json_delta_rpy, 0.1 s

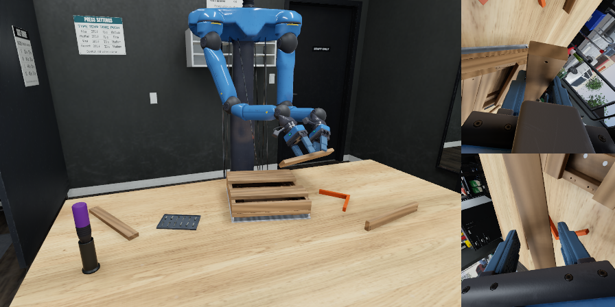R 612 137 965, 64 30 -71, -64 -30 -71, 58. L 574 220 964, 77 -27 -58, 64 30 71, 37. Base. Camera 1664 -348 1317, -94 14 -30, 15 99 -1

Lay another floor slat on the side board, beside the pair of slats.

{"right": {"position": {"x": 0.1, "y": 0.1, "z": 0.7}, "grip": 0.19}, "left": {"grip": 0.00}}
